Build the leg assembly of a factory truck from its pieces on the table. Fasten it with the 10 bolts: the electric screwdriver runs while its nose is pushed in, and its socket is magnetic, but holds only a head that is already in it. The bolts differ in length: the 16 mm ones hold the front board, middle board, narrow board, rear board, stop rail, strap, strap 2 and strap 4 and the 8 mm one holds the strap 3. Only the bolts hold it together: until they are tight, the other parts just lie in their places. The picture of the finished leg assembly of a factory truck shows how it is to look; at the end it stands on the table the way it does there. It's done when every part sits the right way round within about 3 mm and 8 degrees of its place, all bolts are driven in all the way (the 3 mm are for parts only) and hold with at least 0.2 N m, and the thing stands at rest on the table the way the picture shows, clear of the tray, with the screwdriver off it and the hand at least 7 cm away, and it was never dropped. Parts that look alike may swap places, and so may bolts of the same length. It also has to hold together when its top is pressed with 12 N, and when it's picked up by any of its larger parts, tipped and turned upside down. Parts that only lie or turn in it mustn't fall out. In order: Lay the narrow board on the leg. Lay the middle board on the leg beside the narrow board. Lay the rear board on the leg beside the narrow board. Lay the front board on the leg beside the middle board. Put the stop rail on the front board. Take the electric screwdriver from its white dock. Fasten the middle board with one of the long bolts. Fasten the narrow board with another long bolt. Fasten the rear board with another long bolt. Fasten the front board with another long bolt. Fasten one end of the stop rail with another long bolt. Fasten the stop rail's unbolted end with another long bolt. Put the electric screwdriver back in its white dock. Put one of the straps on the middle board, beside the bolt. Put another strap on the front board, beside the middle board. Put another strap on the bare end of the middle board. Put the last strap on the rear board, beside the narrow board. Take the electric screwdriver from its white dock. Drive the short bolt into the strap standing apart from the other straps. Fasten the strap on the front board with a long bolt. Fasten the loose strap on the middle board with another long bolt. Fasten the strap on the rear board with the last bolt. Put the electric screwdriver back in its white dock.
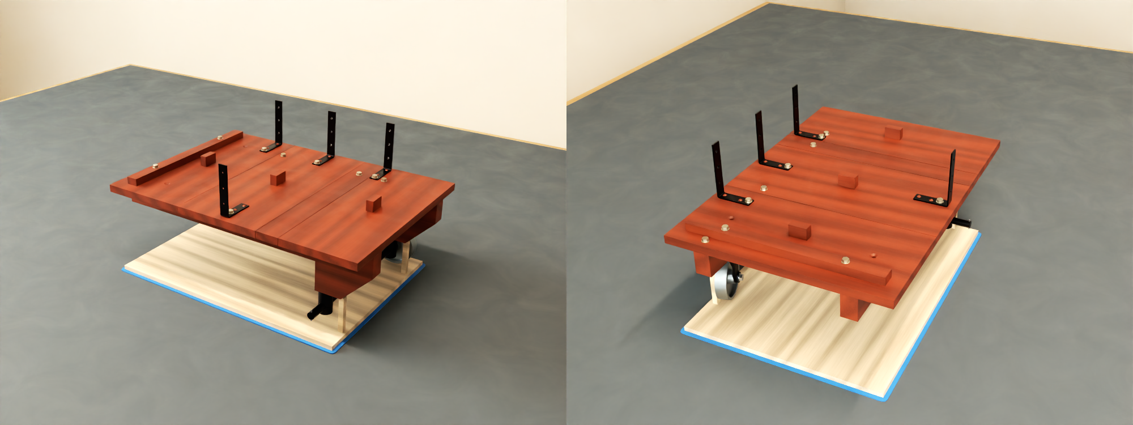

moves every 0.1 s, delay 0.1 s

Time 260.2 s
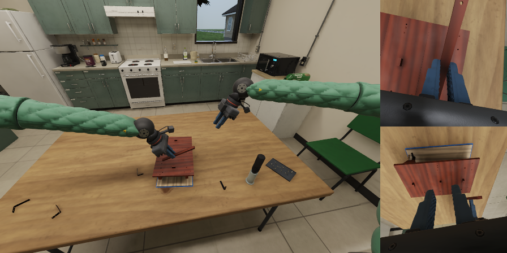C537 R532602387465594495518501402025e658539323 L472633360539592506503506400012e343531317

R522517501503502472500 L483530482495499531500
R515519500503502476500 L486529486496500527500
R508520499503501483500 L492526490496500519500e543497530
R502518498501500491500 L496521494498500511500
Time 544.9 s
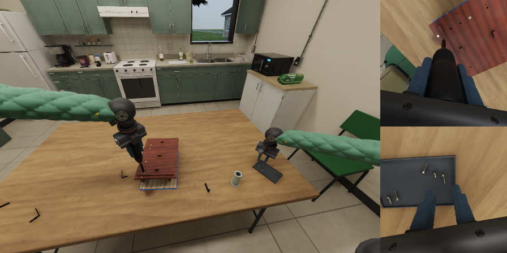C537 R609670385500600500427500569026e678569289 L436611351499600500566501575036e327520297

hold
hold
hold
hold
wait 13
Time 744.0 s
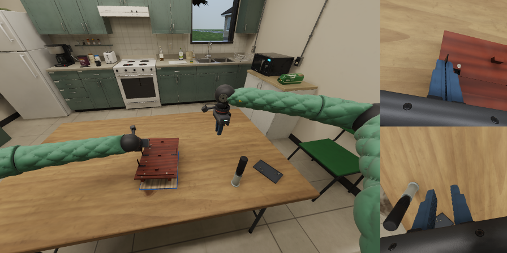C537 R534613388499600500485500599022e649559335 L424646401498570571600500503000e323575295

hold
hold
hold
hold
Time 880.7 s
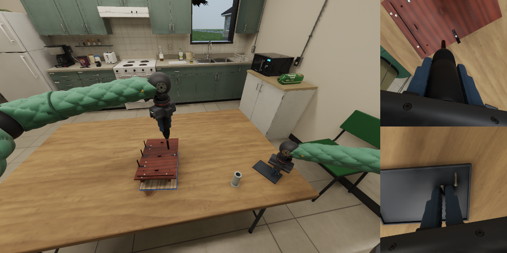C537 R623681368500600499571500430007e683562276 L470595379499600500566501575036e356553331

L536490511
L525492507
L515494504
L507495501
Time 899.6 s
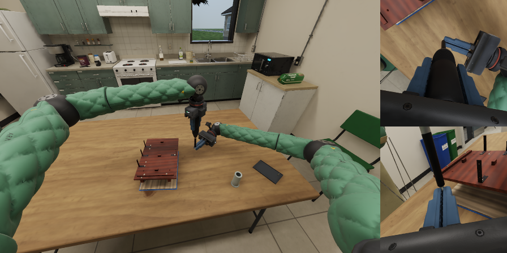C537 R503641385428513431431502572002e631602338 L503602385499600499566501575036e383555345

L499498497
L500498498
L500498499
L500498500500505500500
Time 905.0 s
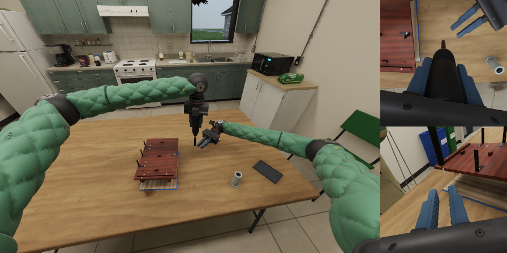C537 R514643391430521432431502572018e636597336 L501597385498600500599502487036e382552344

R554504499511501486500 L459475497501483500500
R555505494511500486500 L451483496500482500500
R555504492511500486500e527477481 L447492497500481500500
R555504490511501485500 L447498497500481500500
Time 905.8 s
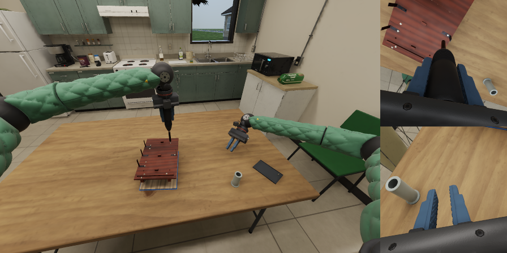C537 R560648386445566449435506576022e663577313 L463591384499600500593501537036e349550325

R555502485511501486500 L447510497500481500500
R554504485511501486500 L450515497500482500500
R554504485511502486500 L453521498500482500500
R554504485511502487500 L461527497500483500500
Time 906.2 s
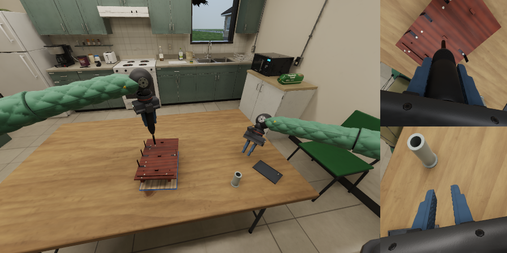C537 R583651381459583461438506578023e674570298 L442597384499600500580501560036e335555313

R556505484512502486505 L472532498501484500500
R555506484512501486503 L486530498501489501500
R555508484512501487500 L495523498500495501500e501510501
R555511485512502487500 L499513498
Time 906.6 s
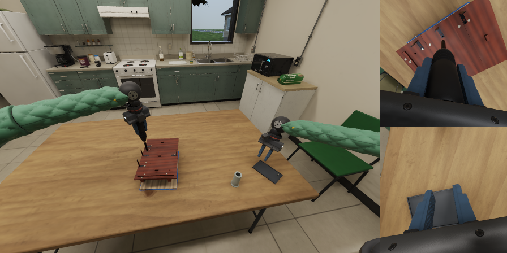C537 R607653375476594477441504581028e682563280 L432610384499600501566501575036e331561308

R554516484512502487500 L499503499
R546521486512502487500
R535528490511502488500
R521529494508501491500
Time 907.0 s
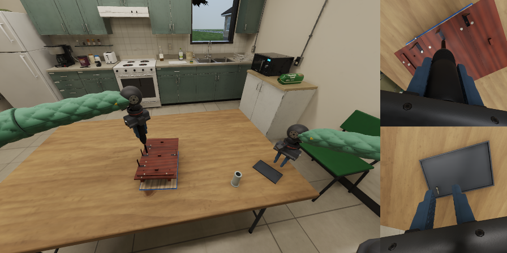C537 R627661369493600494444501583026e685558267 L431612384498600500566501575036e330560308

R508523498505500495500
R502515499
hold
hold
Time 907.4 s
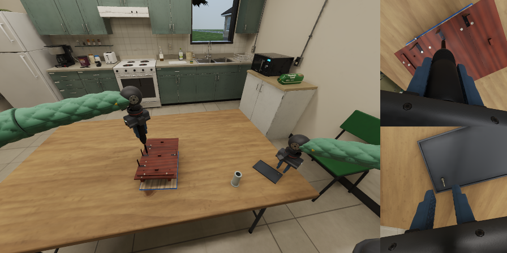C537 R631670368499600500444500583026e685559267 L432613384499600500566501575036e330560308

hold
R499498499
hold
hold
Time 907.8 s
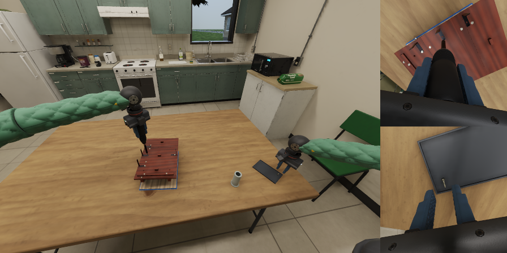C537 R631670368499600500444499583026e685559268 L431612384499600500566501575036e330560308

hold
hold
hold
hold
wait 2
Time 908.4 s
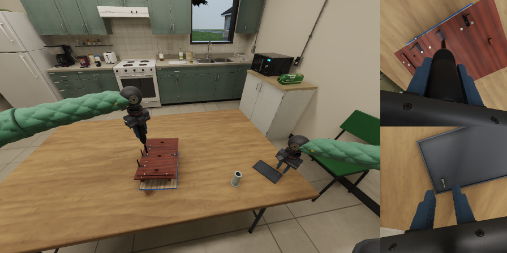C537 R631670368499600500444500583026e685559268 L432612384499600500566501575036e330560308

hold
hold
hold
hold
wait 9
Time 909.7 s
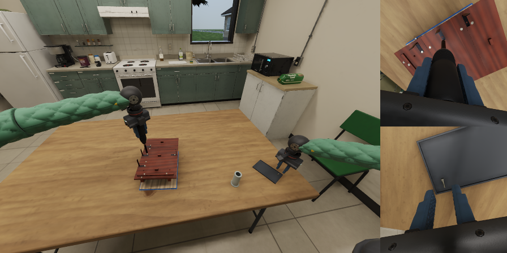C537 R631670368499600500444500583026e685559268 L432612384499600500566501575036e330560308

hold
hold
hold
hold
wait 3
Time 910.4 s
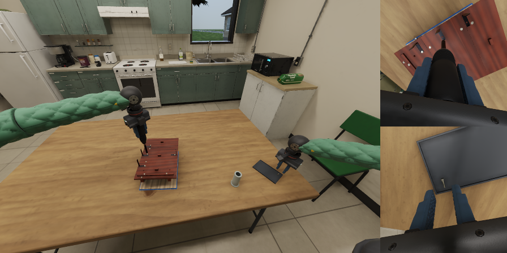C537 R631670368499600500444500583026e685559268 L432612384499600500566501575036e330560308

hold
hold
hold
hold
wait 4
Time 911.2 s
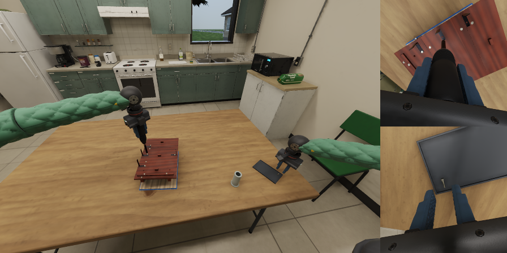C537 R631670368499600500444500583026e685559268 L432612384499600500566501575036e330560308

hold
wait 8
R499500499500500500486 L499499499
R499506499 L500501500
R499512498 L500504500
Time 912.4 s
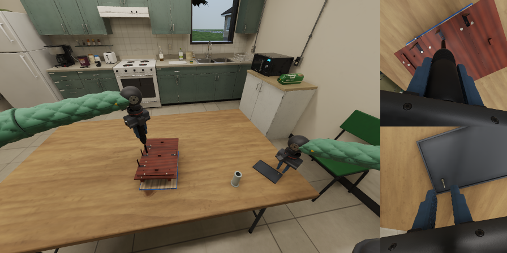C537 R631672368499600500444500583012e685560268 L432613385499600500566501575036e331561308

R499517499 L499503500
R499517500 L499502499
R499513499 L499502499
R499508498 L500503499
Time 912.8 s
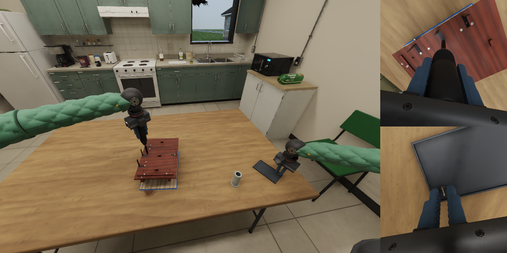C537 R631679368499600500444500583012e684562271 L432615385498600500566501575036e331562308

L499501499
R499499499 L499500499
L499499499
L499499499
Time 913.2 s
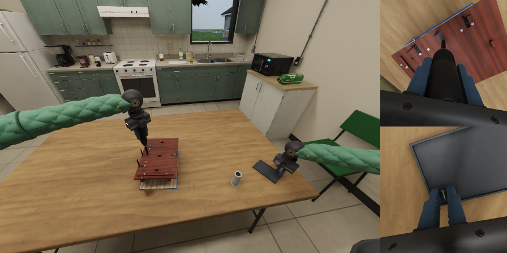C537 R631680368499600500444500583012e684562271 L432617385498600500566501575036e331562308

hold
L499498498
hold
L500498498
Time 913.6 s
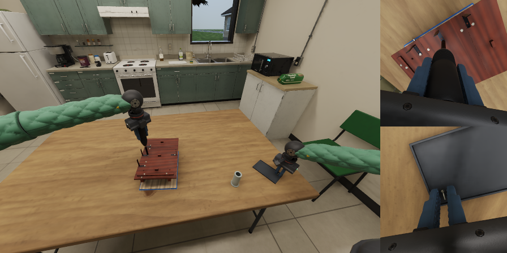C537 R631680368499600500444500583012e684562271 L432617385498600500566501575036e331563308

L500497499
L500497500
L499498500
L499498499501499499500
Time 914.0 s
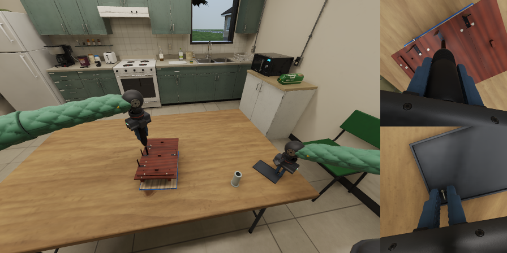C537 R631680368499600500444500583012e684562271 L432617385498600500566501575036e331563309

L499498498
hold
hold
hold
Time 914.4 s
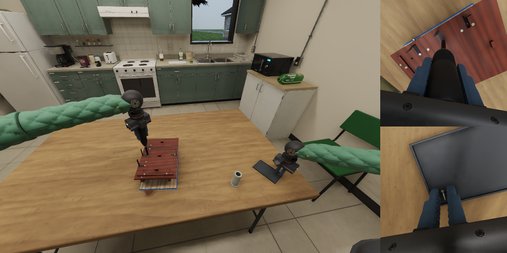C537 R631680368499600500444500583012e684562271 L432617385499600500566501575036e331563308

hold
hold
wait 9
R499499499
L498498498
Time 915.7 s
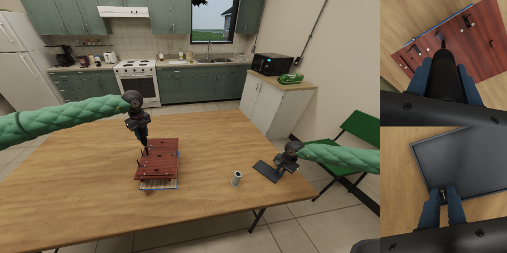C537 R631680368499600500444500583012e684562271 L432617385499600500566501575036e331563308

hold
R499498499500500499495 L498499498
hold
L500500499
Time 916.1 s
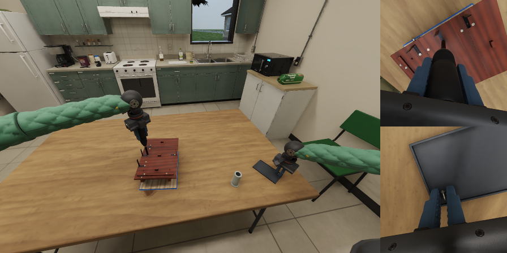C537 R631680368500600500444500583006e684562272 L431617385499600501566500575036e330563307

R500498500500500500497 L500502499
L499503499
L499505499
R499498499 L499507499
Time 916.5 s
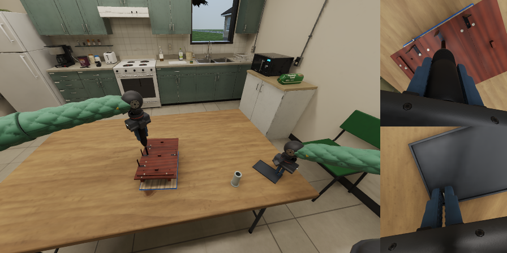C537 R631680369500600500444500583006e684563272 L431618385499600501566500575036e330563308

L499506499
hold
hold
L498503499
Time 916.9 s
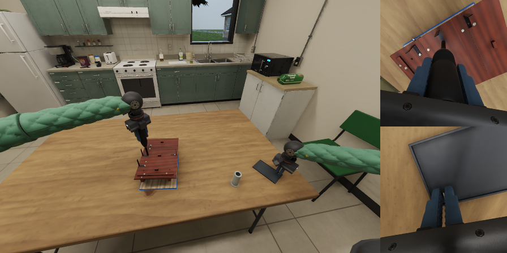C537 R631680369500600500444500583006e684563272 L431619385499600500566501575036e331564308

L500504498
hold
hold
L499504500
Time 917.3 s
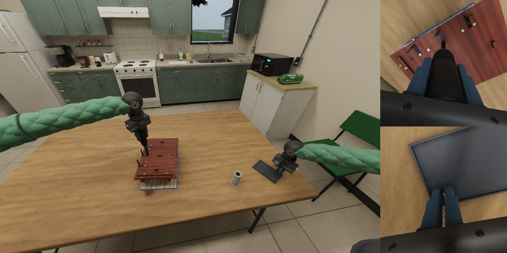C537 R631680369500600500444500583006e684563273 L431619385498600500566501575036e331564308

L499505500
hold
hold
hold
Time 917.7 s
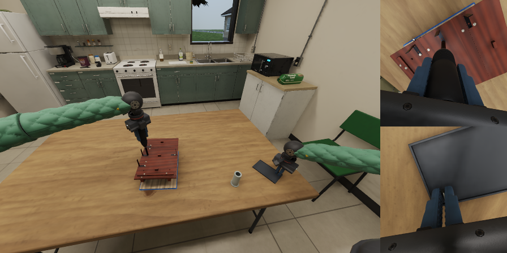C537 R631680369500600500444500583006e684563273 L431619385498600500566501575036e331564309

hold
L499506498
hold
hold
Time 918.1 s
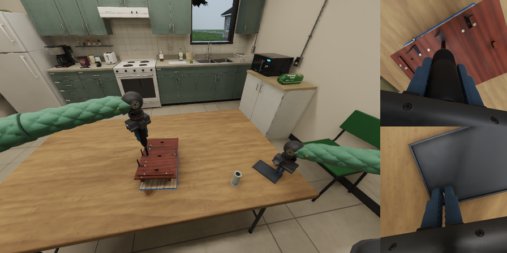C537 R631680369500600500444500583006e684563273 L431619385498600500566501575036e331564309

hold
hold
hold
hold
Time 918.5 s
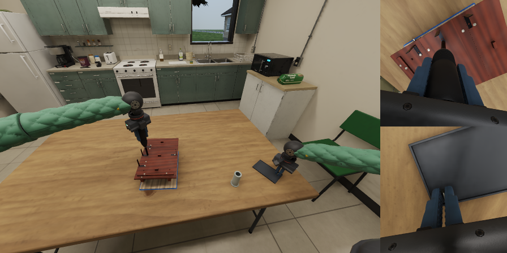C537 R631680369500600500444500583006e684563273 L431619385498600500566501575036e331564309

hold
R498497499 L499504498
R496493498 L499501499
R495494498 L499497499
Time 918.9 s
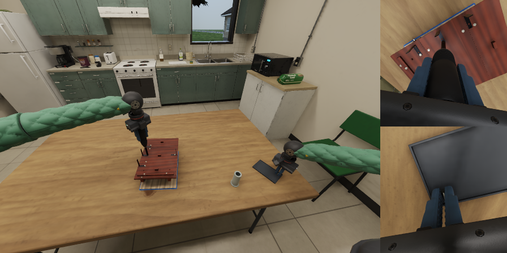C537 R630679369500600500444500583006e684563272 L431619385498600500566501575036e331564309

R496499498 L499494498
R497502499 L499494498
R499501499
R500499499500500500506
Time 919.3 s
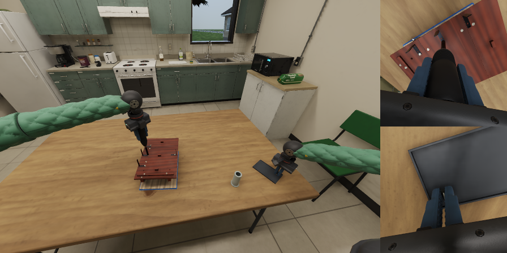C537 R629680368500600500444500583006e684563272 L432617385499600500566500575035e330563307

hold
hold
hold
R500498500
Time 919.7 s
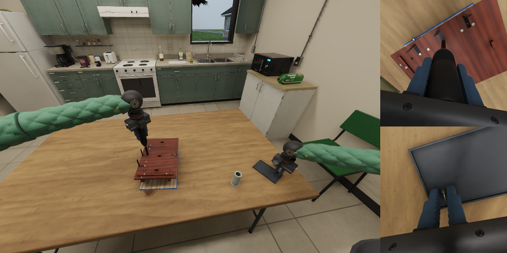C537 R629680368500600500444500583012e684563272 L431617385499600501566500575036e330563308

R502499501501500500500
R504499501
R505499501
R504499501
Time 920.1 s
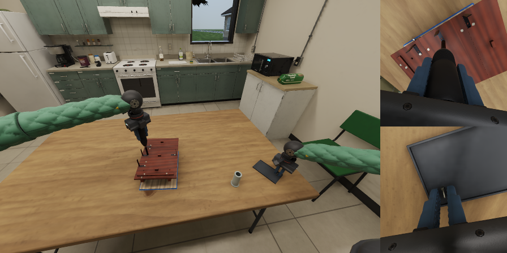C537 R631680369500600500444500583012e684563272 L432617385499600500566500575036e330563308

hold
hold
R499498499
hold
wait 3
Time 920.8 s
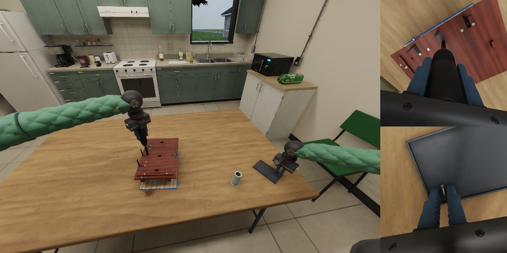C537 R631680369500600500444500583012e684563272 L431617385499600500566500575036e330563308

hold
hold
hold
hold
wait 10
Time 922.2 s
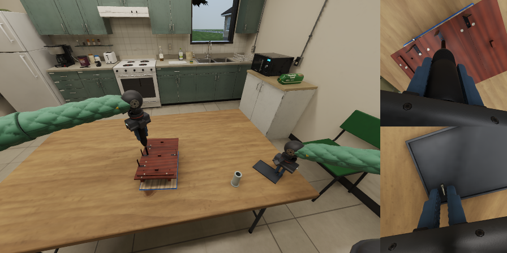C537 R631680369500600500444500583012e684563272 L431617385499600500566500575036e330563308

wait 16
L499497498
hold
R500498499500500499488 L499498498
L499499499
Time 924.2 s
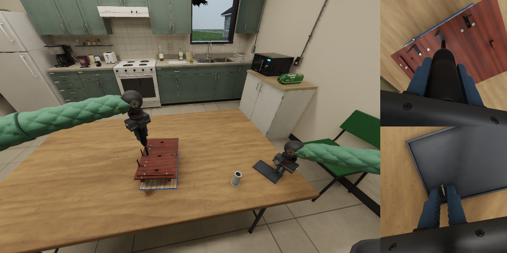C537 R631680369500600500444500583012e684563272 L431617384499600501566500575036e330563307

L499500499
L499501499
L499503499
L499505499
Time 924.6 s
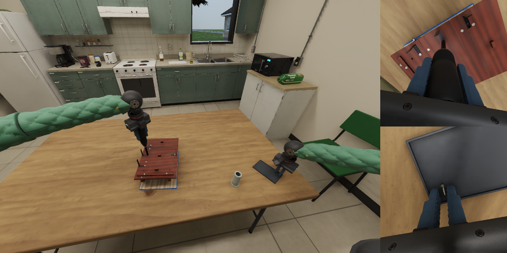C537 R631680369501600500444500583002e684563272 L431617385499600501566500575036e330564308

L499507499
hold
hold
hold
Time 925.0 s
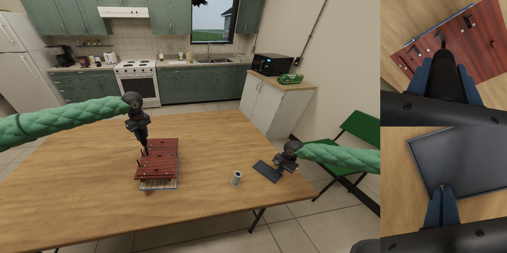C537 R631680370501600500444500583002e684563273 L431618385499600501566500575036e330564308

R499498499
L499505498
L500505498
hold
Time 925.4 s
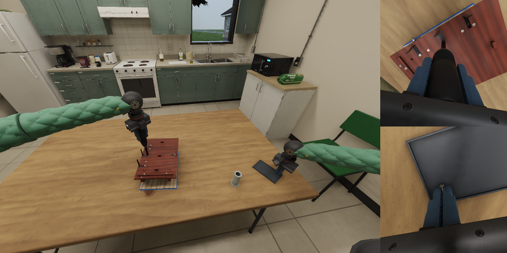C537 R631680370501600500444500583002e684563273 L431618385499600501566500575036e330564308

L500505500
L499505500
L498505499
hold
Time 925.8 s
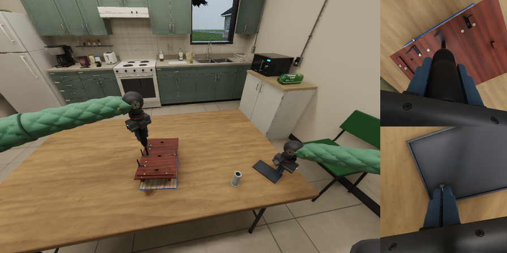C537 R631680370501600500444500583002e684563273 L431619385499600500566501575036e330564308

hold
L499505498
hold
hold
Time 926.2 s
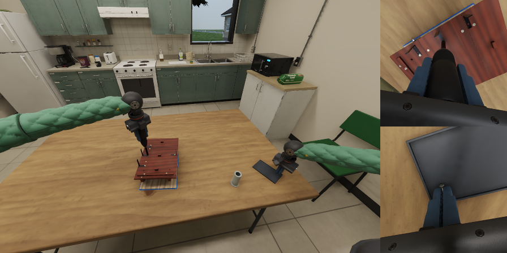C537 R631680370501600500444500583002e684563273 L431619385499600501566500575036e330564308

hold
hold
hold
hold
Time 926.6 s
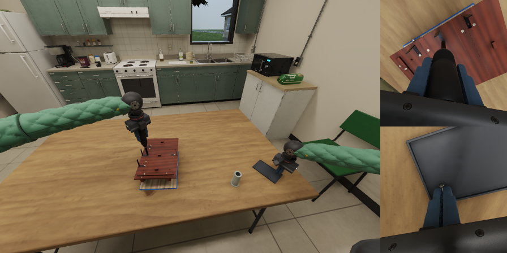C537 R631680370501600500444500583002e684563273 L431619385499600501566500575036e330564308

hold
hold
hold
hold
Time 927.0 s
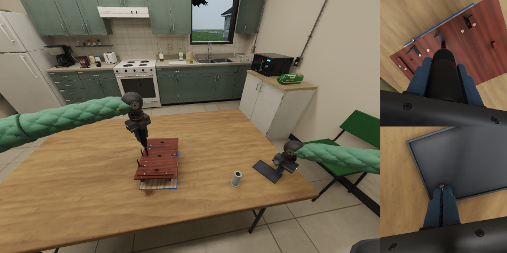C537 R631680370501600500444500583002e684563273 L431619385499600501566500575036e330564308

hold
hold
hold
hold
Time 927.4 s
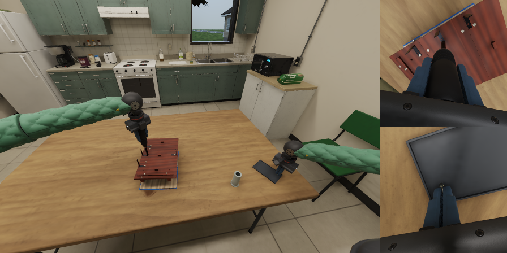C537 R631680370501600500444500583002e684563273 L431619385499600501566500575036e330564308

hold
hold
R499497499
R499491499 L499503499
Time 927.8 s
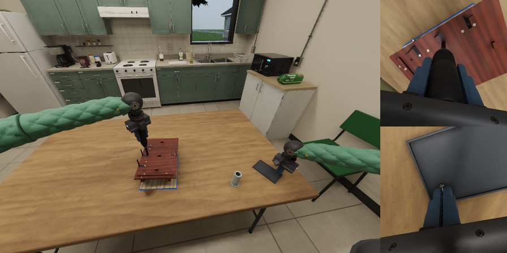C537 R631680369501600500444500583002e684563273 L431619385499600501566500575036e330565308

R498484499500500501500 L499504499
R496475499498499503500
R489470499495499505500 L499504498
R475467501492499508500
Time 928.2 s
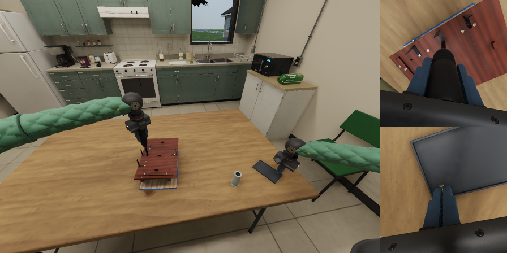C537 R630673370498600499444500583002e684561271 L431619385499600501566500575036e330565308

R461468503489498511500e494504522
R452471505488498512500 L499504499
R448477506488498513500
R444483505488498513500e486514539
